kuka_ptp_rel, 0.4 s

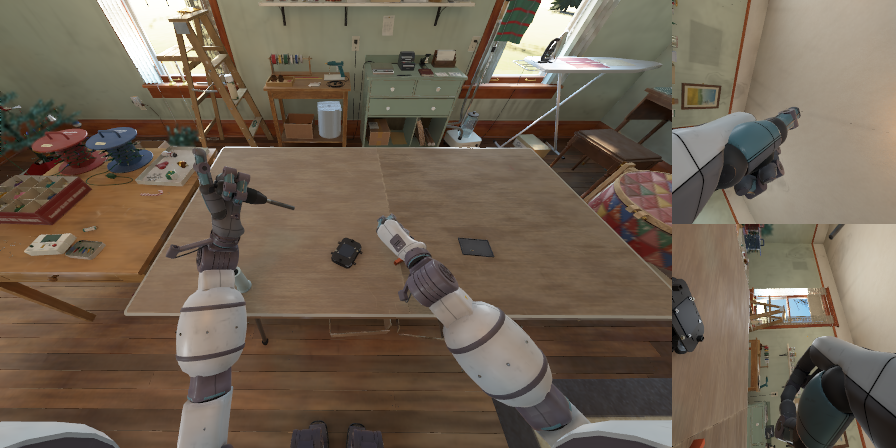R joints 11 36 -23 128 -23 -36 -3, 623 -195 936, 82 -34 -46, 53 76 37, 0, tips 24 51 132, 28 67 135, 9 56 78. L joints 13 5 8 117 147 -55 2, 497 181 1219, -29 -64 71, -91 -4 -42, 0, tips 87 -116 98, 31 -46 91, 7 -42 81. Torso joints 522. Base. Head 0 50. Camera 161 0 1491, 64 0 -77, 0 -100 0

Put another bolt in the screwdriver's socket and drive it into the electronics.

R: PTP_REL {A1 4.88, A2 0.51, A3 -9.16, A4 0.36, A5 -5.72, A6 1.80, A7 -8.22}
L: PTP_REL {A1 0.05, A2 0.02, A3 0.00, A4 0.13, A5 0.00, A6 0.07, A7 0.04}
